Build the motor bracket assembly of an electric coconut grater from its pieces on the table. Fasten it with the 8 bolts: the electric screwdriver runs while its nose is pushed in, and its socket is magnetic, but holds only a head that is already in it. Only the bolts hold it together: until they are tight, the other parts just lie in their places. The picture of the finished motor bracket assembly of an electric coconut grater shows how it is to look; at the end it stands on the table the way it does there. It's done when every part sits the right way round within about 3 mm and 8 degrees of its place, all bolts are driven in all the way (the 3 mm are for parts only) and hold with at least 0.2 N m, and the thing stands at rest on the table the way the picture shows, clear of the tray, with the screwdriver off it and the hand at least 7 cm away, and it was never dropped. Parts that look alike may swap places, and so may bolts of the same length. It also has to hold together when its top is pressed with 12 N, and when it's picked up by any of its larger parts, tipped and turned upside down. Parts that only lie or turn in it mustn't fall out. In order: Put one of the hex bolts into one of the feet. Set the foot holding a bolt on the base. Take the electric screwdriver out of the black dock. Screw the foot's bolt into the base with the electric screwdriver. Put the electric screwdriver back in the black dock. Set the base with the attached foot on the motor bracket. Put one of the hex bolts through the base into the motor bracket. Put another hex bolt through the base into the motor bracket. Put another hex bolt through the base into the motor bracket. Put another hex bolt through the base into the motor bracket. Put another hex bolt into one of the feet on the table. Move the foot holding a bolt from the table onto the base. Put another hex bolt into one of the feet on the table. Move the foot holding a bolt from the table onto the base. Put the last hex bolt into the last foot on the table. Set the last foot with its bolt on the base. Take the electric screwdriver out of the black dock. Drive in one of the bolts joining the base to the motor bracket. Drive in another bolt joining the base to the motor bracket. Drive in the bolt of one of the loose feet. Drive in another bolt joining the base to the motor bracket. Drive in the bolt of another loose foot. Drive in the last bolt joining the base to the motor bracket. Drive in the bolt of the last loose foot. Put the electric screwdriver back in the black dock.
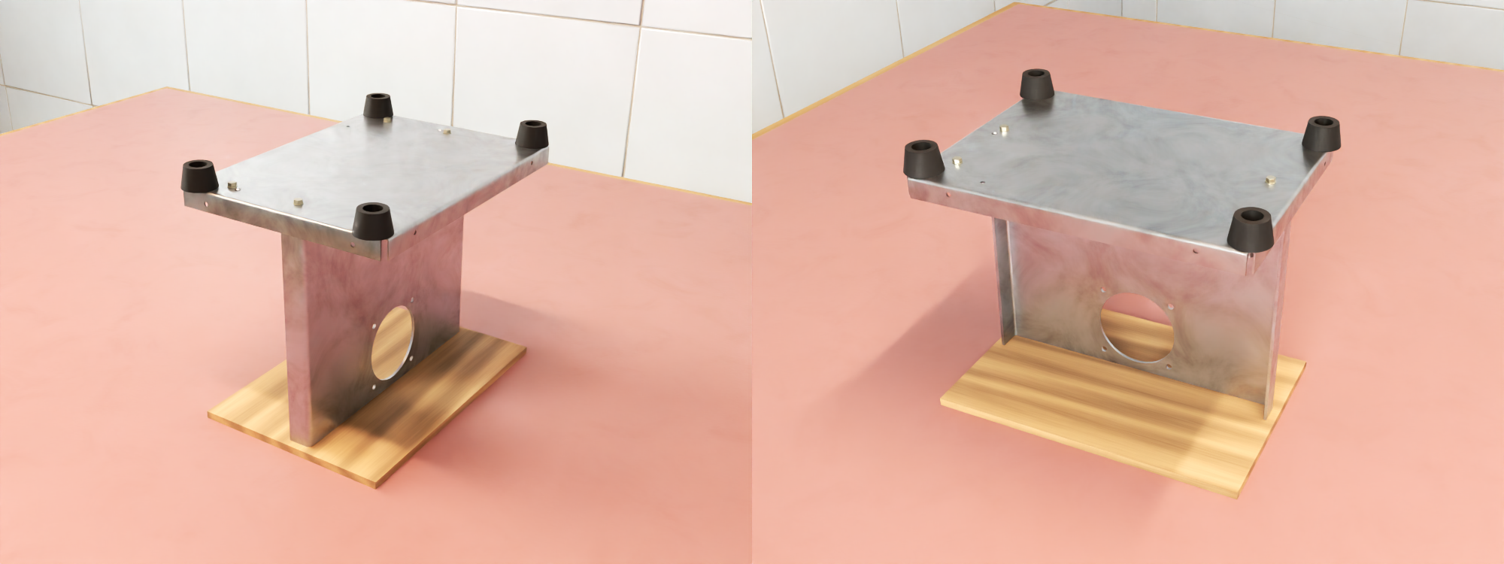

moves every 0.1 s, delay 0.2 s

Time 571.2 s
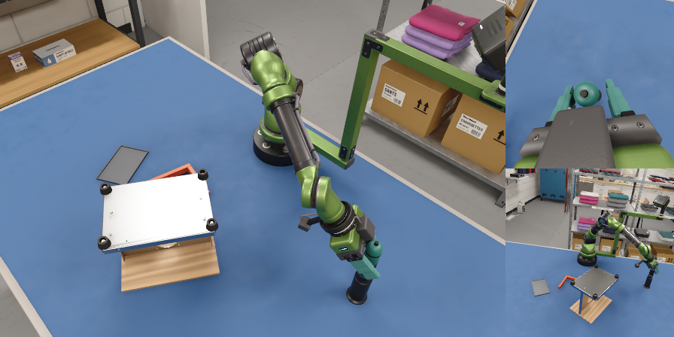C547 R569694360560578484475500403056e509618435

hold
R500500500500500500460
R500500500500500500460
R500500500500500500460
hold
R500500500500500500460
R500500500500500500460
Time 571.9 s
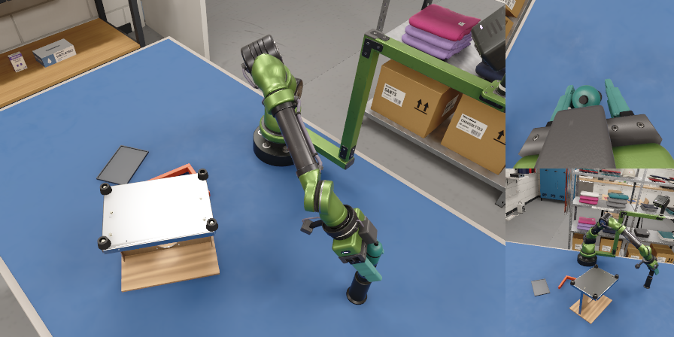C547 R570695359560578484475500403037e509618435

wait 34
R500496500
R500490501
R499479500
R499467500
R498457500
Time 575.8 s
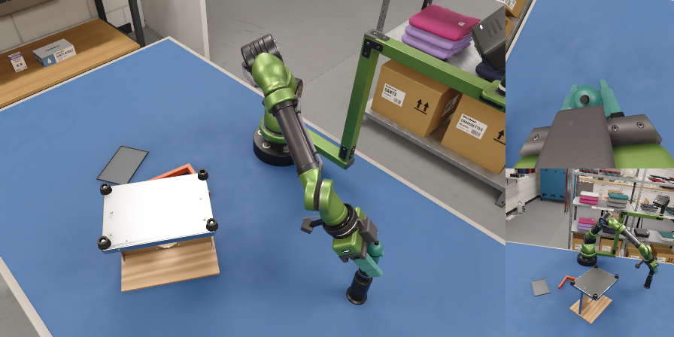C547 R570691360560578484475500403037e509617436

R498451501500501500500
R491452502500503500500
R481458505500507500500
R469465509500511500500
R459471513500514500500
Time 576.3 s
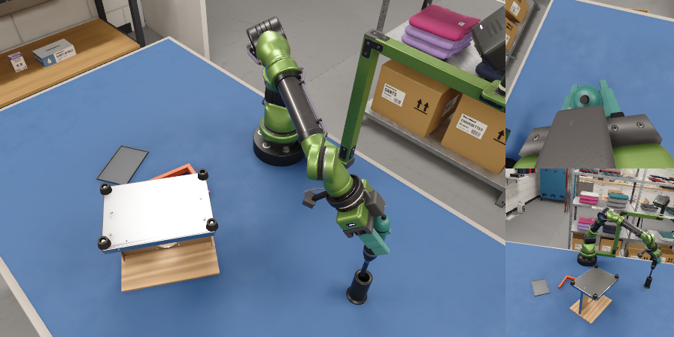C547 R565667361559578481470500405037e511610446

R454474514500516500500
R453475512500517500500
R452475511500518500500
R451475511500518500500
R451475510501518500500
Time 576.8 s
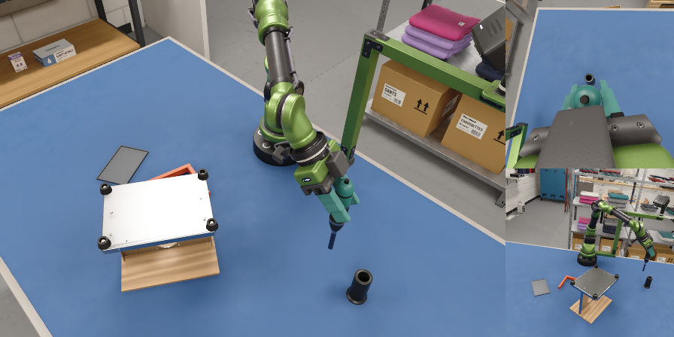C547 R542653367551578464443500418037e514601465

R451476510501518500500
R448479509500519500500
R446483508500519500500
R445489506500518500500
R445495505500517500500
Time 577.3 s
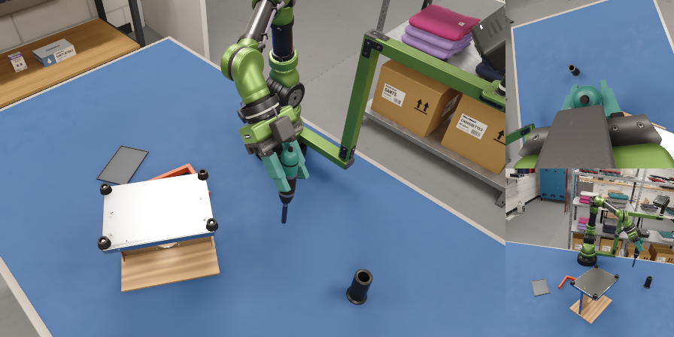C547 R518642372538578451421500439037e519599475

R446498505500516500500
R447499505500515501500
R453500504500514501500
R463500502500511500500
R475502501500507500500
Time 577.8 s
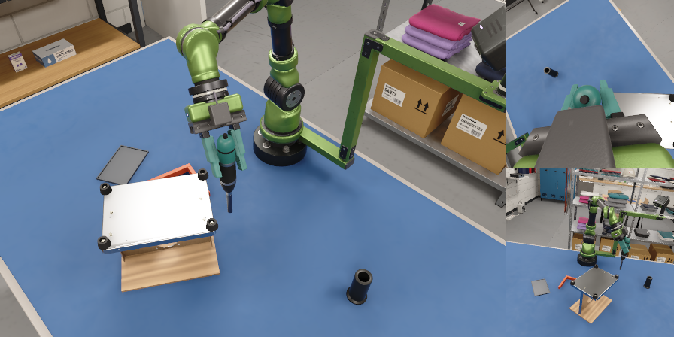C547 R487640374520578441406500467037e515599475

R487506500
R496506499500501500500
R499504500
hold
hold
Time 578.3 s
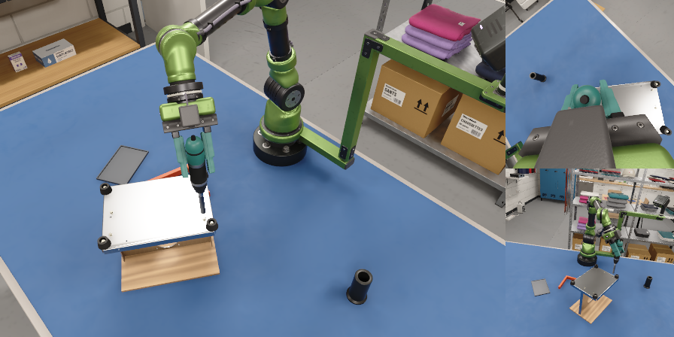C547 R480643374517579440404500474037e513599474

hold
hold
hold
hold
hold
hold
hold
hold
R500499500
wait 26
R500502500
R500504499
R501505499
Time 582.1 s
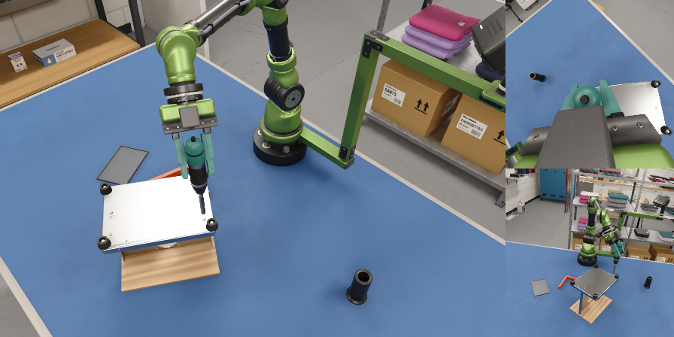C547 R480643374517579440404500474037e513599474

R501505499
R500505499
R500504499
R500503499
R500502500
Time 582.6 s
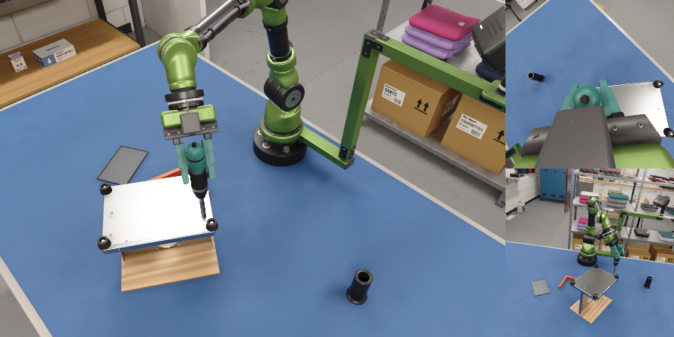C547 R480646373517579440404500474037e513599473

R501502501
R500501501
R500502500
R500503500
hold
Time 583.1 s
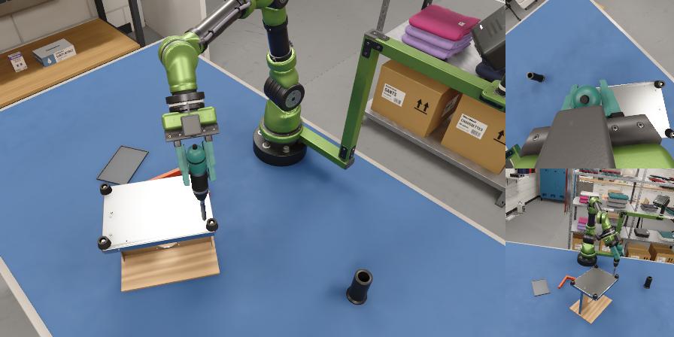C547 R480647373517578440404500474037e513599473

R500504500
hold
R500504500
R500505500
R500505500
